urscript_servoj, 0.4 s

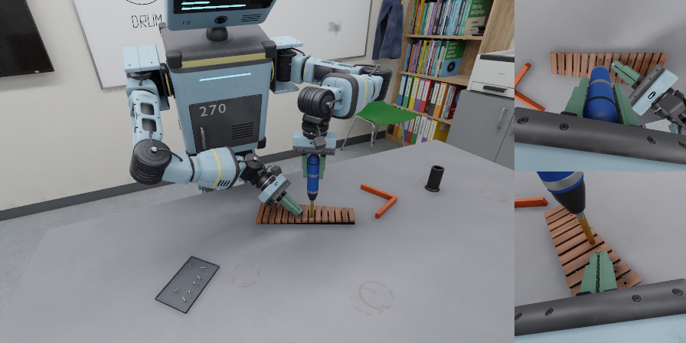R joints 86 8 -112 103 -1 -60 -90, 427 122 43, 63 52 -58, 64 -77 0, 2. L joints 102 39 -84 109 83 -93 35, 457 158 187, -1 0 -100, -57 -82 0, 34. Torso joints 448. Base. Camera 1058 -186 585, -84 25 -49, 32 95 -7
servoj([1.4982, 0.1441, -1.9588, 1.7898, -0.0116, -1.0392, -1.5705]) # right
rq_move(251) # right
servoj([1.7855, 0.6723, -1.4579, 1.9068, 1.4542, -1.6251, 0.6187]) # left
rq_move(177) # left
set_torso([0.448])
set_base([0.000, 0.000, 0.0000])

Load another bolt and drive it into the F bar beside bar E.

servoj([1.4937, 0.1425, -1.9638, 1.7802, -0.0012, -1.0320, -1.5716]) # right
rq_move(255) # right
servoj([1.8259, 0.6751, -1.4472, 1.9142, 1.4980, -1.6470, 0.6232]) # left
rq_move(209) # left
set_torso([0.449])
